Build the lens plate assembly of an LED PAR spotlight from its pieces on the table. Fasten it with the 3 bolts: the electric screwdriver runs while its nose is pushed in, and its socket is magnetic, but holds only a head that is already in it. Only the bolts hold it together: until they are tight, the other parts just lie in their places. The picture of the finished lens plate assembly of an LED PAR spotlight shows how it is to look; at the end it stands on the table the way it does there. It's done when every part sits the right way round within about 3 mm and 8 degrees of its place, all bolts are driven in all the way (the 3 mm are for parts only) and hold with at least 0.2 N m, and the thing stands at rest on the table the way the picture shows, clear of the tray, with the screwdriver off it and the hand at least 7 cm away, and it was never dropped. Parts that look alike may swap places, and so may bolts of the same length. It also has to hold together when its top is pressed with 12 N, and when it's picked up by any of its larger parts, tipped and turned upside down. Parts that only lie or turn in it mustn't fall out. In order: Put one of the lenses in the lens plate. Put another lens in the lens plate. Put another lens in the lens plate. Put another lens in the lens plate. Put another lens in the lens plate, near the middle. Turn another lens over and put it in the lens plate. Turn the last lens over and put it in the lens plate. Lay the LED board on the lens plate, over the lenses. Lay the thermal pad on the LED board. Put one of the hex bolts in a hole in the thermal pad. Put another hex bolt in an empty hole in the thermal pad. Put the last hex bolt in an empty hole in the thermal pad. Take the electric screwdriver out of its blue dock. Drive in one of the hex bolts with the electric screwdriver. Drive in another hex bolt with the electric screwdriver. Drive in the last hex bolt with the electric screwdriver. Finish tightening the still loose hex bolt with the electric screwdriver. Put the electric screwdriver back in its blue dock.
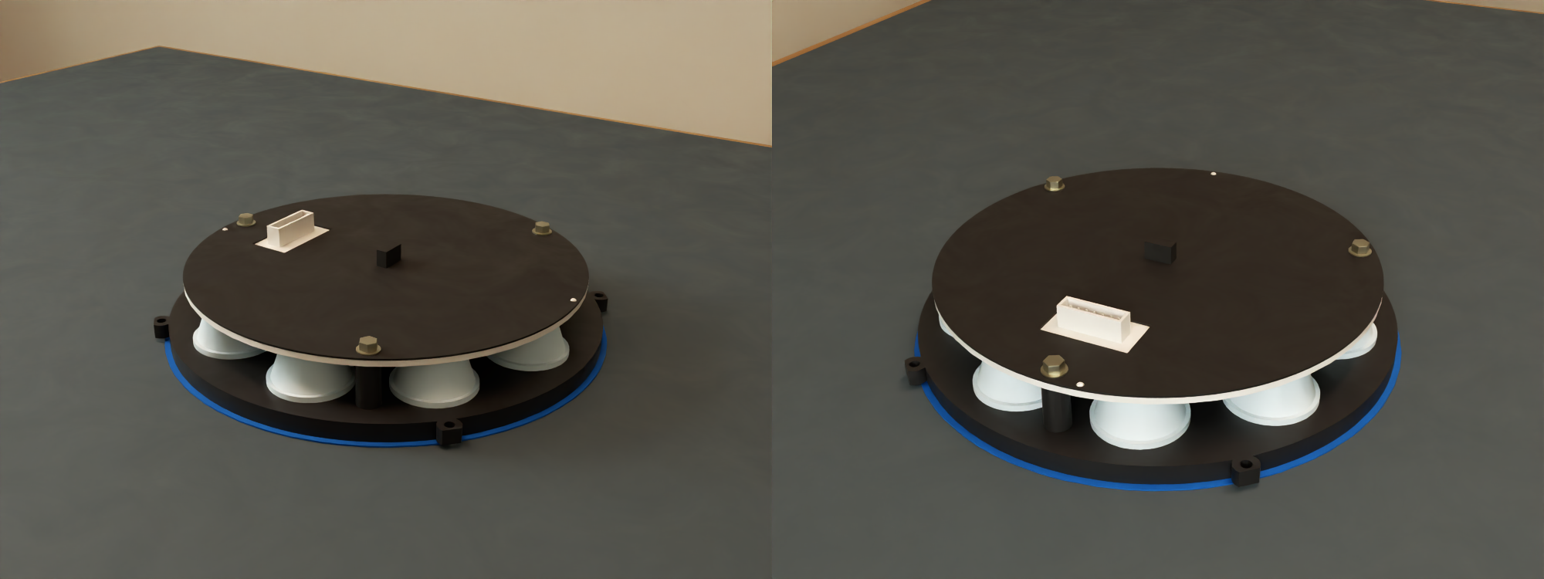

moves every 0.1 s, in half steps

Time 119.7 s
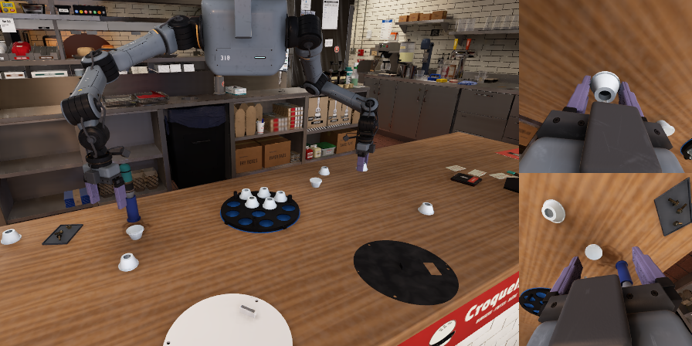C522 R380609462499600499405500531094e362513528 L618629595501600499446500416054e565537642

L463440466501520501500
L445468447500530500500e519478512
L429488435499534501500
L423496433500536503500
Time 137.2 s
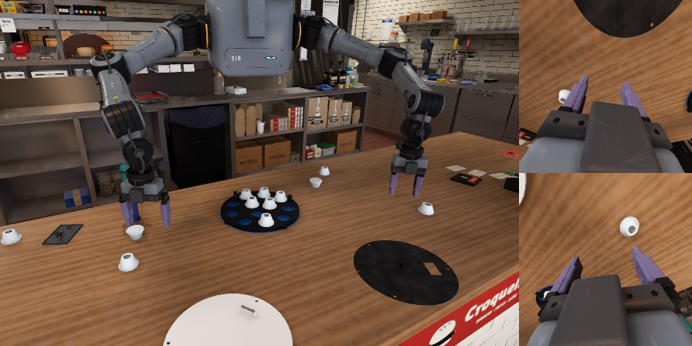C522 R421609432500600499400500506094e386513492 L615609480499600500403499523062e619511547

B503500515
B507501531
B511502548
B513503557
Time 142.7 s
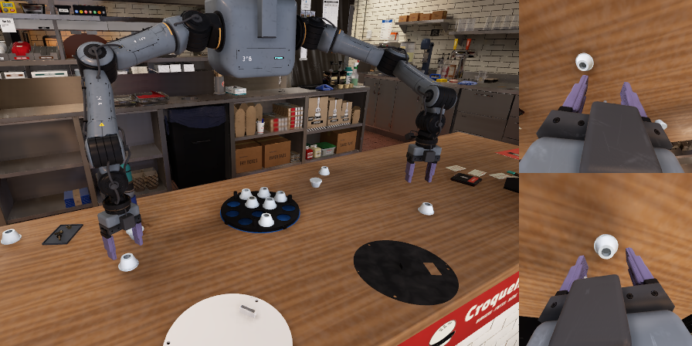C522 R403630433501600500442500418072e383507481 L640609508499600500400499498062e628511574

R500504500
R499516501
R499530501
R500542500e521520489
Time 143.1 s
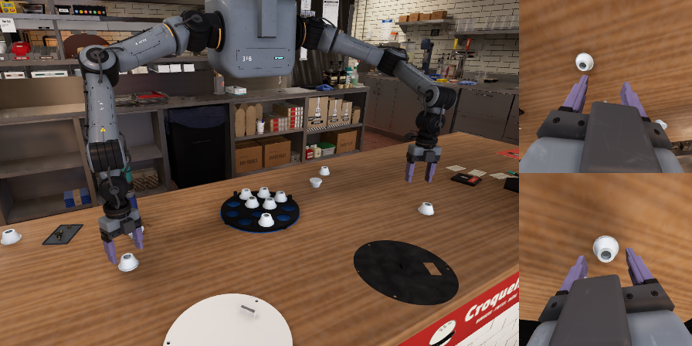C522 R403634433501600500442500418072e384509481 L640609508499600500400499498062e628511574

R501542499
R501530496
R499518499
R499512499
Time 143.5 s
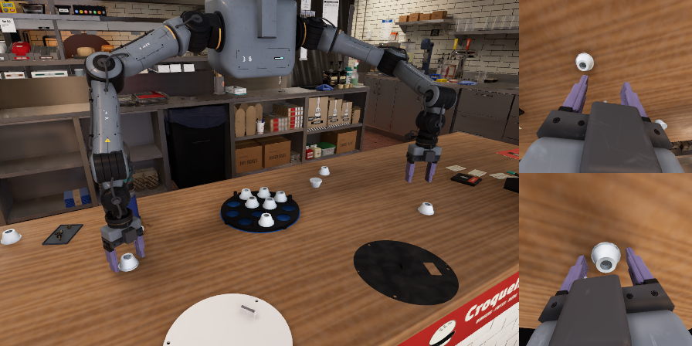C522 R403641433501600500442500418072e388514479 L640609508499600500400499498062e628511574

R499510499
R500508500
R501506501
R500504500
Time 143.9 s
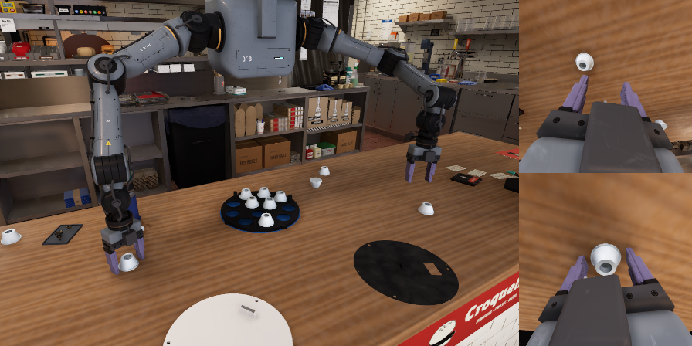C522 R403642433501600500442500418072e389515479 L640609508499600500400499498062e628511574

hold
hold
R500500500499500499466
hold
R500500500500500500500
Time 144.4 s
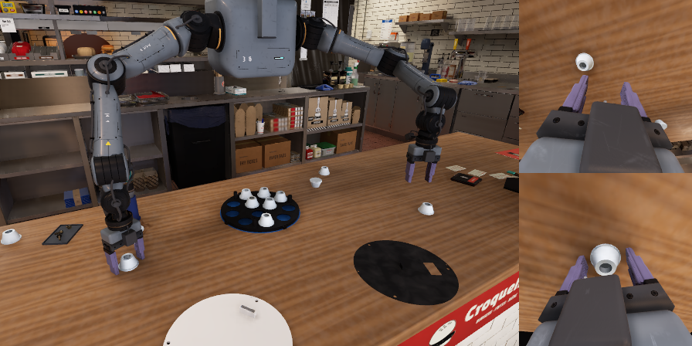C522 R403642433501600499442500418072e389515479 L640609508499600500400499498062e628511574

hold
hold
hold
hold
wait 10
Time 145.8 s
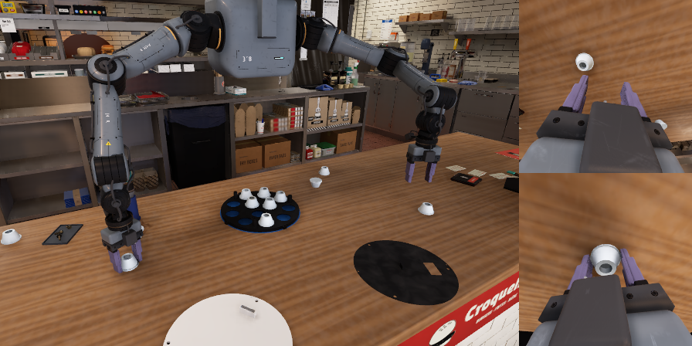C522 R403642433501600499442500418053e389515479 L640609508499600500400499498062e628511574

R500484500
R501464499
R503438497
R504418501
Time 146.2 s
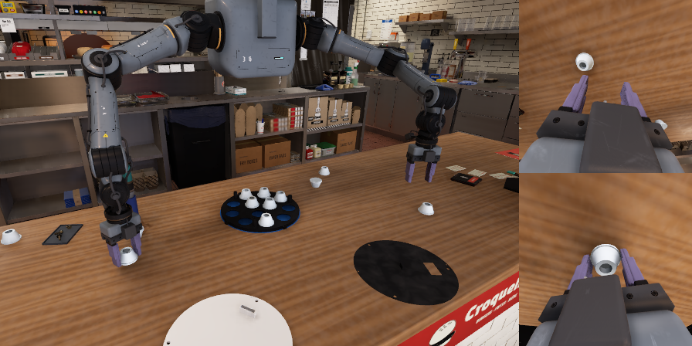C522 R403635432501600499442500418053e385510480 L640609508499600500400499498062e628511574

R526420507500496500500
R557438512500492500500
R583462516503488500500
R594484521503486500500
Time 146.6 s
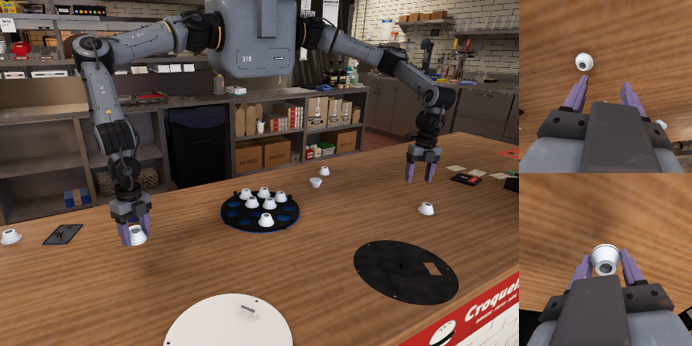C522 R414621435501600499447500415053e381503481 L640609508499600500400499498062e628511574

R598498527500484500500
R596502531500484500500
R594500537500484500500e530516479
R591500540500484500500
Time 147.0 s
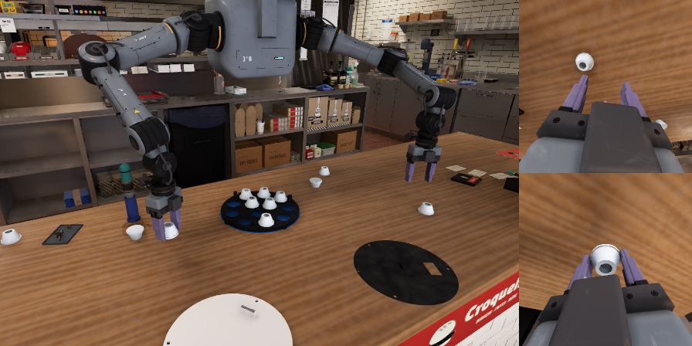C522 R432621440501600499456500410053e387507477 L640609508499600500400499498062e628511574

R588500545500484500500
R585502556501484499500
R583502560501484499500
R582502558500484500500e541526478
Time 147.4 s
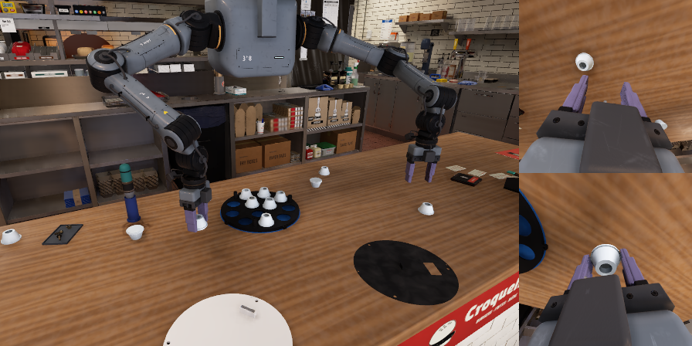C522 R454621453502600500469500405053e394512474 L640609508499600500400499498062e628511574

R581502563500484500500
R578500569500484500500
R573500574500484500500
R567500575500484500500
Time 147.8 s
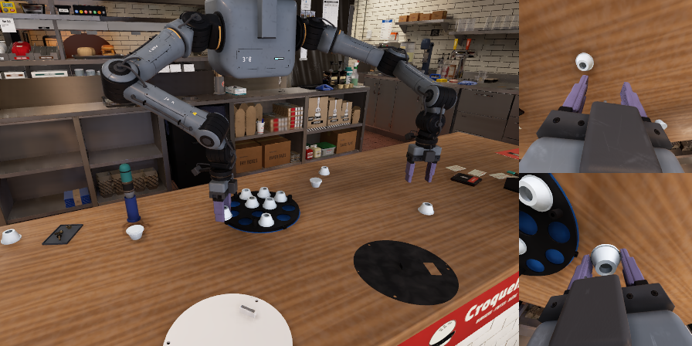C522 R471621468502600499481500402053e404519470 L640609508499600500400499498062e628511574

R560502576501486501500
R556502581501486501500e556530492
R549516571500488500500
R538534553500490500500
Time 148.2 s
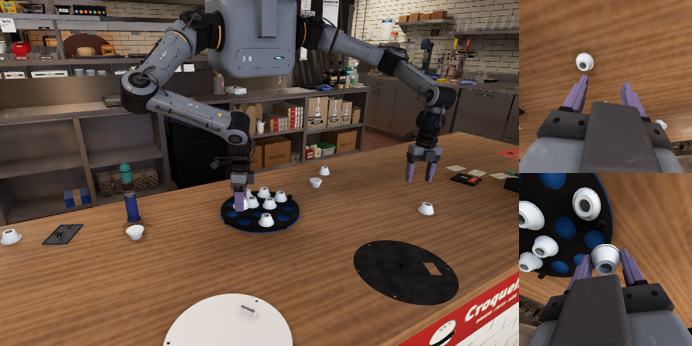C522 R483622485501600499492500400053e416526469 L640609508499600500400499498062e628511574

R520540532
R508534512
R501522501
R499508499
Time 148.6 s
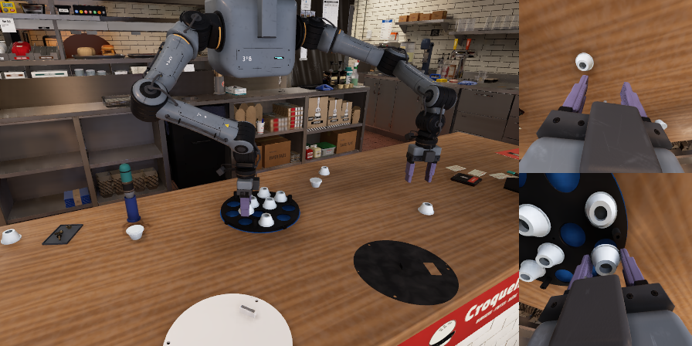C522 R486630489501600500494500400053e420531470 L640609508499600500400499498062e628511574

hold
hold
hold
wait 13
R500502500500498497500
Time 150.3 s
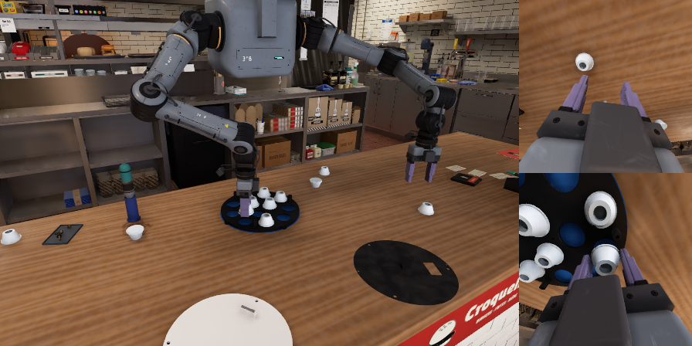C522 R486630489501600500494500400053e419531471 L640609508499600500400499498062e628511574

R500514500500498494500
R499524501498500490500
R499528501498500487500
R497526500501500487500
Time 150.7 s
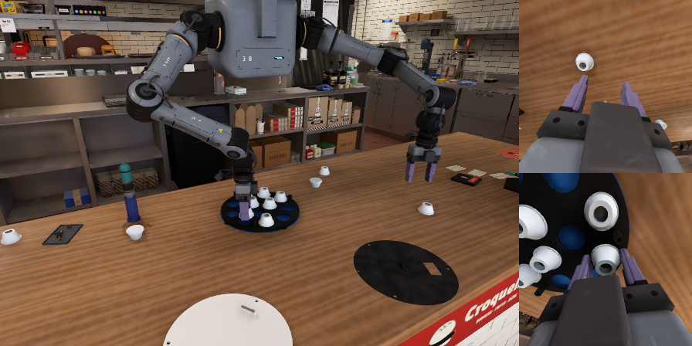C522 R486634489508600499494500400053e415531473 L640609508499600500400499498062e628511574

R499520499501500490500
R500514500
R500510503
R500506500
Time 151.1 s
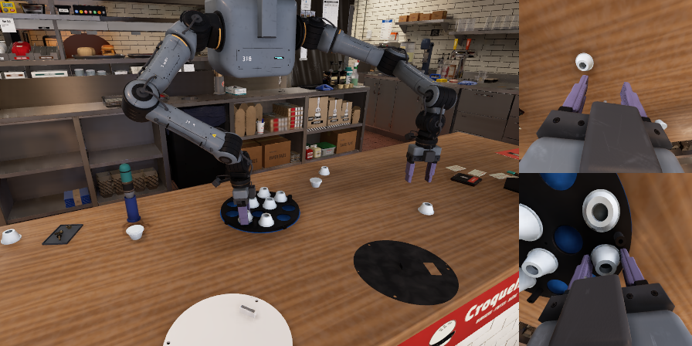C522 R486638489512599500494500400053e412532474 L640609508499600500400499498062e628511574

R499504499
R499504499
R499504501
R499502501
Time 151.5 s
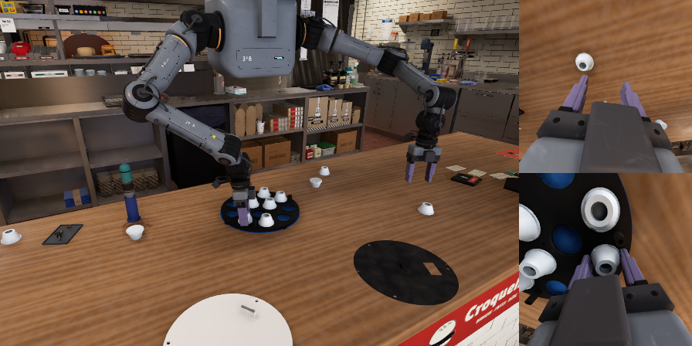C522 R485639489512599500494500400053e412532474 L640609508499600500400499498062e628511574

R496502502500500503500
R494502500
R494502500500500506500
R494504500500500508500
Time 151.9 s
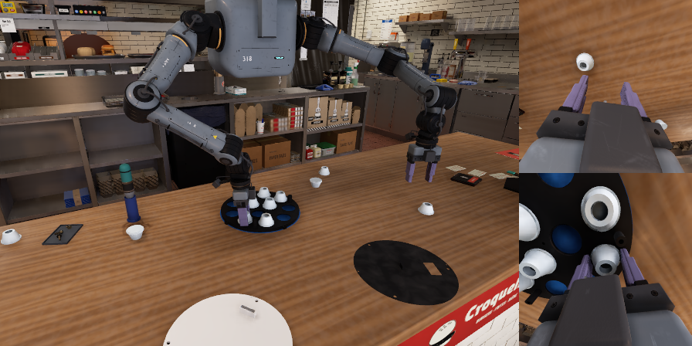C522 R485639489511599500494500400053e413533474 L641609508499600500400499498062e628511574

R497504500501500511500
R499504501501500511500
R500504500500500508500
R500504500502500504514
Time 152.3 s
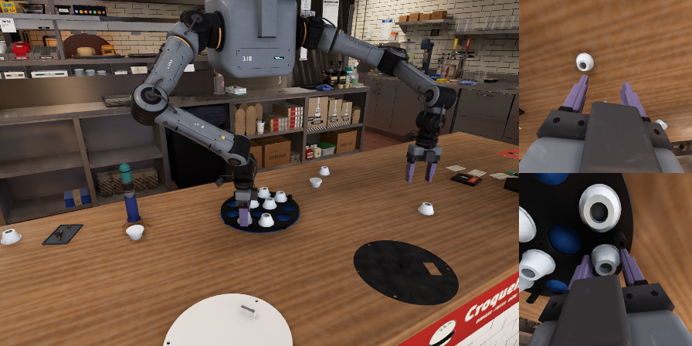C522 R485639489502600500494500400053e419534473 L640609508499600500400499498062e628511574

R500502500500500500508
R500502500500500500500
hold
hold
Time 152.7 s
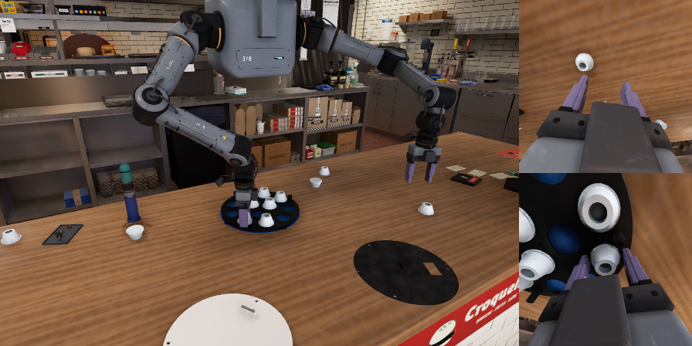C522 R485639489501600500494500400061e419534473 L640609508499600500400499498062e628511574

hold
hold
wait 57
R500492503e501492493 L504494501500502500510
R500472503 L513480504500508500500
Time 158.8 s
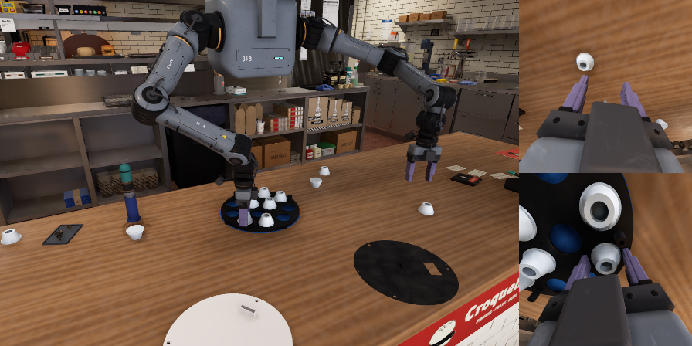C522 R485638490501600500494500400061e419534473 L641608508499600500400499500062e628511574

R501446499 L523462505500516500500
R500422492 L533444506500524500500
R495410476500504497500 L539432508500530500500
R491412451498510493500 L541428508500532500500e515454511
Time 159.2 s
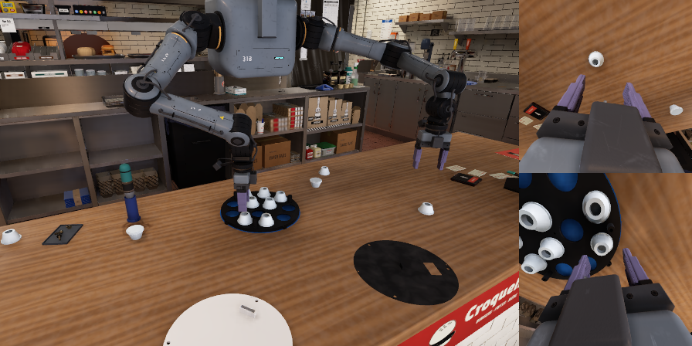C522 R484621486504600500492500400061e415527470 L648595510500600500402500519072e630505576

R486424433495514490500 L537430507500532500500e513444506
R482436422497516489500 L534436507500528500500e510444504
R482442416495518487500 L529448504500522500500e506452500
R482442413495518487500 L520466505500514500500
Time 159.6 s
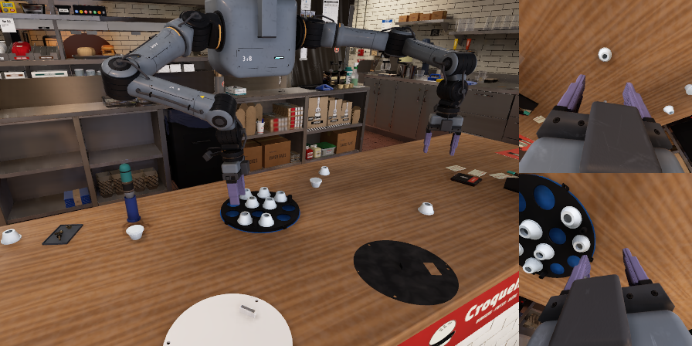C522 R480607468512599495479497402061e404516469 L655582511500600499407500537072e633494577

R480440415495516487500 L510480504500508500500
R479440413495516487500
R478442415495518487500
R479442413495518487500
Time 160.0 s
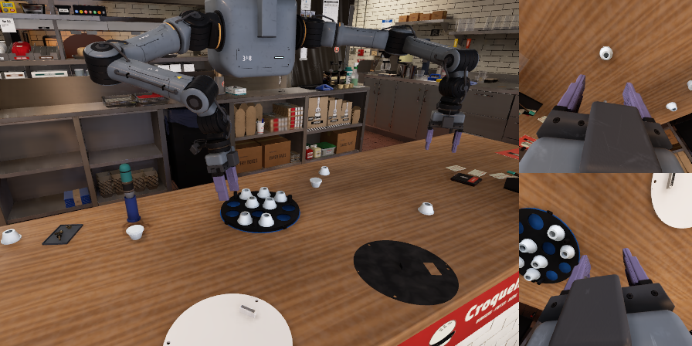C522 R476593449520597489467497406061e394506471 L656581512500600500408500539072e633492578

R479442416497516486500
R479440413495516487500
R478440412495518487500
R480442412495518487500
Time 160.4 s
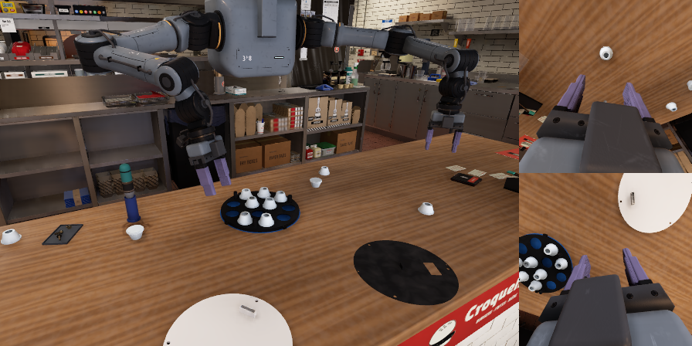C522 R471580430528594483454498411061e388500474 L656581512500600500408500539072e633492578

R480444415495516487500
R482446422495516487500
R486456436495514490500
R491470454497508494500
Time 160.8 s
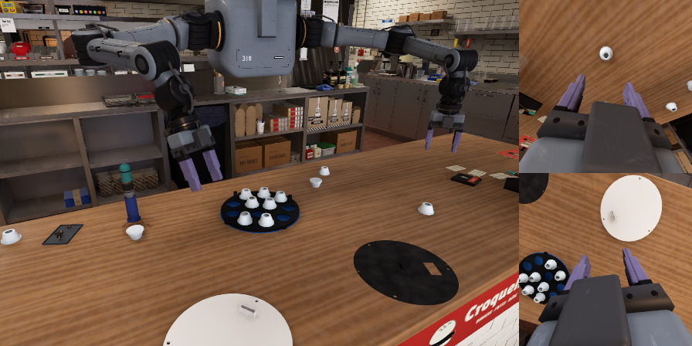C522 R467569414533591477445499417061e387496474 L656581512500600500408500539072e633492578

R496484472498504496500
R498494490
L500500500
hold
hold
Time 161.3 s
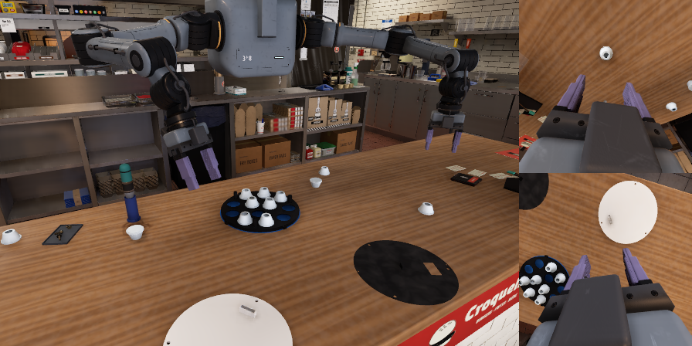C522 R467568412534591476444500417061e387496474 L656581512500600500408500539072e633492578

hold
R500504500 L500502500
R500514500 L500512500
R500526500e500520497 L500526500e500520497
R500538500e499538499 L500538500e501536499
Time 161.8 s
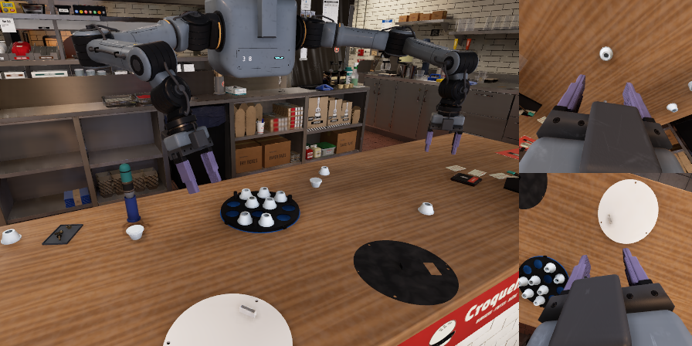C522 R467571412534591476444500417061e387498474 L656584512500600500408500539072e633494577

R500546500e499552499 L499548501e501548501
R500554500e499556499 L500554500e501556501
R501562501e499562499 L500562500e500564500
R501566501e499568499 L500566500e503568500
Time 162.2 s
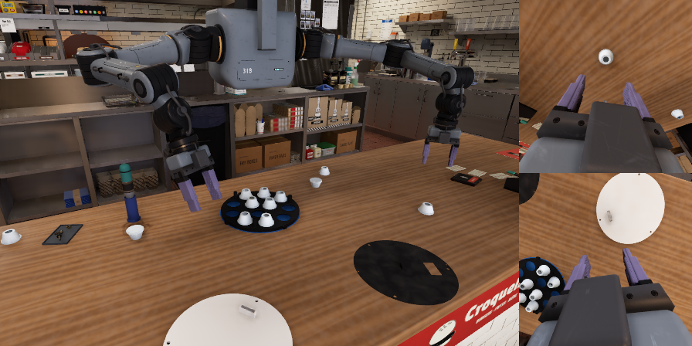C522 R467581412534591476444500417061e387510474 L656594512500600500408500539072e633506577

R500568500e497570497 L500568500e503568500
R499568499e496568496 L500568500e504568501
R499564499e494566495 L500564500e506566503
R500558500e493562493 L500558500e509560502
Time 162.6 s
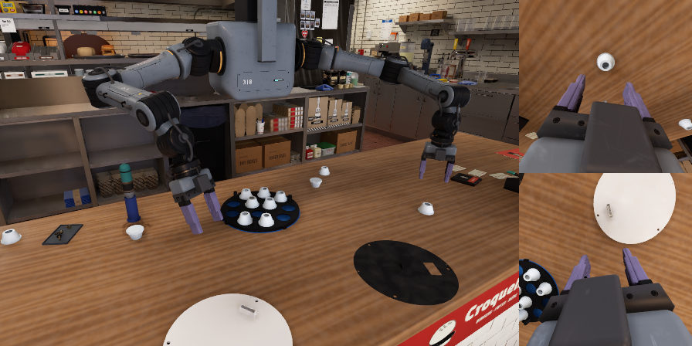C522 R467598412534591476444500417061e388525475 L656611512500600499408500539072e632521577

R501550501e492554490 L501550499e509552502
R500542500e492544490 L501542499e511542502
R500528500e491532489 L500530500e511532502
R500516500e492520490 L500516500e510518504
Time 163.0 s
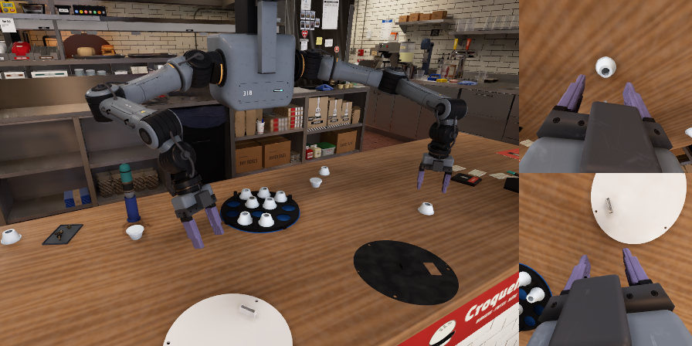C522 R467607412534591476444500417061e388534475 L656620512500600499408500539072e632530577

hold
hold
hold
hold
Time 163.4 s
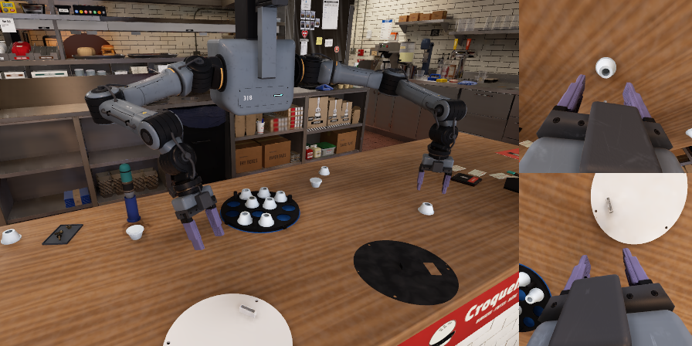C522 R467608412534591476444500417061e387535475 L656620512500600499408500539072e632531577

hold
hold
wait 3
L500502500
L500516497
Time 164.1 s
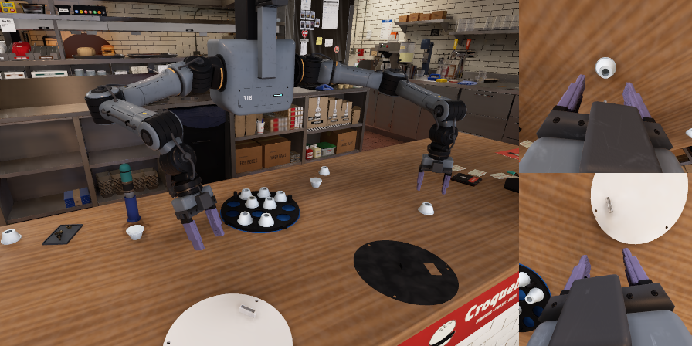C522 R467608412534591476444500417061e387535475 L656621512500600500408500539072e632531577

L500532497501502501500
L499538499
L499534499
L500522500
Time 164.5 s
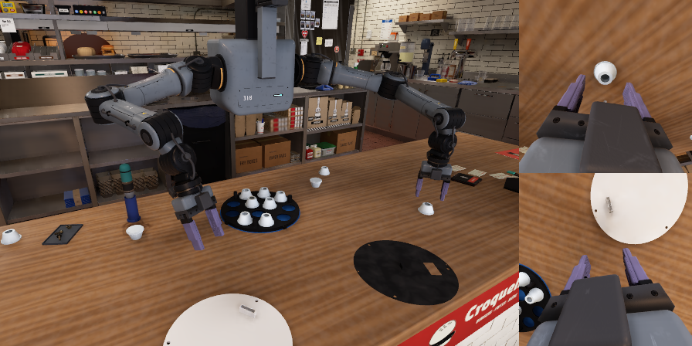C522 R467608412534591476444500417061e387535475 L656627511499600500408499540072e631534574

hold
hold
hold
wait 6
L500502500
